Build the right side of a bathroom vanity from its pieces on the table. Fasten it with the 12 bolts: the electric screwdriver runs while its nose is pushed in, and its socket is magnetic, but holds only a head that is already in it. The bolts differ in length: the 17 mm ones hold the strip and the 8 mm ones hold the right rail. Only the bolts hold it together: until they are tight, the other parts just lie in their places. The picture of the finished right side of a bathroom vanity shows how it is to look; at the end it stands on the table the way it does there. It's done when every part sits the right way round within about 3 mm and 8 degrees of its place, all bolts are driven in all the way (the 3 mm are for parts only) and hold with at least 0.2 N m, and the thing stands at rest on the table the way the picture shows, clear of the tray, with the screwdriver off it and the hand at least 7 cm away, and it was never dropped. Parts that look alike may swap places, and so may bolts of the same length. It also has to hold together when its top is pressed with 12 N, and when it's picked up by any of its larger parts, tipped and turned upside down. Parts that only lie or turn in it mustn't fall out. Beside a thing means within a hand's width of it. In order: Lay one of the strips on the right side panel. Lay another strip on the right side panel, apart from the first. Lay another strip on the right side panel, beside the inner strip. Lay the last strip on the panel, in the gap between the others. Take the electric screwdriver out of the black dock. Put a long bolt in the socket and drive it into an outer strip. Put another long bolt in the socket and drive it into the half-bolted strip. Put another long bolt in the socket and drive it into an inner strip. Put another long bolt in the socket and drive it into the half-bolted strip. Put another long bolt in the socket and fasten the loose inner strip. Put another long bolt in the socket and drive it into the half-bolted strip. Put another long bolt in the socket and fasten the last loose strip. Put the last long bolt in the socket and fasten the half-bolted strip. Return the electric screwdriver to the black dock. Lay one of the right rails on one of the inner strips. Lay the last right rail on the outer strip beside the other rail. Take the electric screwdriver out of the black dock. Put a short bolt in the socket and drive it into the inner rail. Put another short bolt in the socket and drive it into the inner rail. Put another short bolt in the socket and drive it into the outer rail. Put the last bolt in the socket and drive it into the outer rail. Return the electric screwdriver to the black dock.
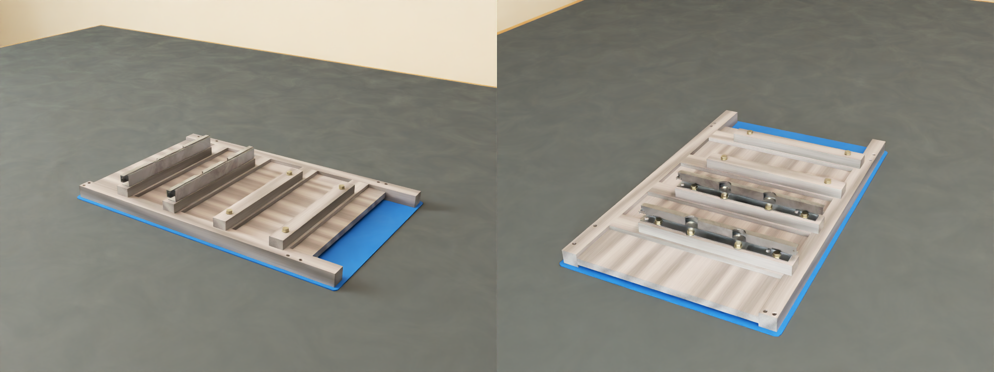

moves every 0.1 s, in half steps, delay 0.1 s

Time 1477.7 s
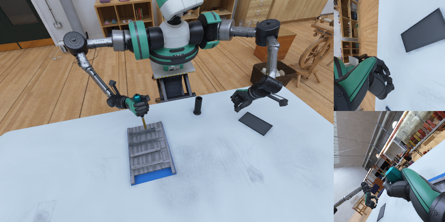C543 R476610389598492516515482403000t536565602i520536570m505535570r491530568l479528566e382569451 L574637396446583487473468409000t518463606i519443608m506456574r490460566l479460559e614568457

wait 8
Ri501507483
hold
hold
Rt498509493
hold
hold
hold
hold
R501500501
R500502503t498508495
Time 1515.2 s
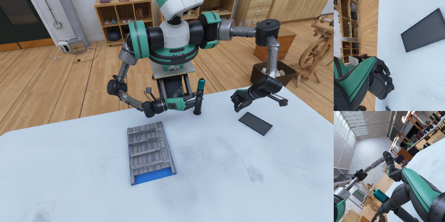C543 R520612407567493573572482433096t515488623i521602626m504606625r487607622l473601604e414636449 L574637396445583487473468409000t518463606i519443608m506456574r490460566l479460559e614568457

hold
hold
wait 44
R497496500
R486484498
R474472495
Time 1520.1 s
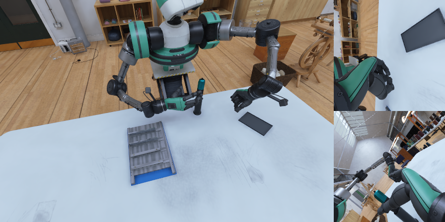C543 R519612407567493574572482433096t515488623i521602626m504606625r487607622l473601604e414635449 L574637396445583487473468409000t518463606i519443608m506456574r490460566l479460559e614568457

R463458493
R459454492
R464460491
R477472495
R490484496
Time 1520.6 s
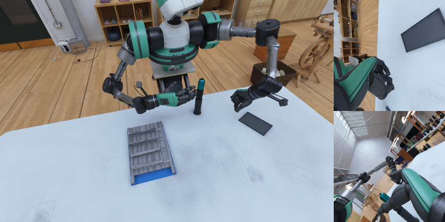C543 R511603405568493573572482432096t515488623i521602626m504606625r487607622l473601604e408631449 L574637396445583487473468409000t518463606i519443608m506456574r490460566l479460559e614568457

hold
R500500500
hold
hold
hold
